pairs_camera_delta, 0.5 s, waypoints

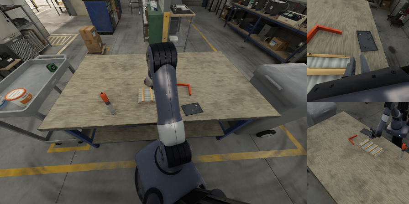R 149 -39 791, 77 46 45, 22 47 -86, 17. Base. Camera 688, 0 -60 -80

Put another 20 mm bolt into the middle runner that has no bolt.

position x=+15 y=+10 z=-9 rotation rx=-20.1 ry=-9.8 rz=-23.3 grip=-5 | base forward=+0 left=+0 turn_left=+0.0
